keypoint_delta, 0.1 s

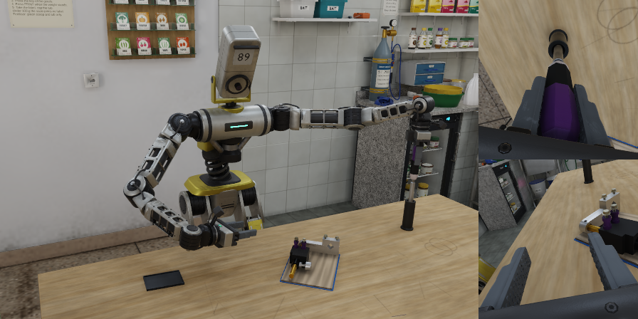R 31 658 1350, 81 13 57, 58 1 -82, 60. L 660 503 1617, 0 100 0, -8 0 -100, 27. Base. Camera 779, 0 30 95, 100 -1 0

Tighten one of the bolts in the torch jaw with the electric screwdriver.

R500500500 L490479493503499527499499473 B500500500
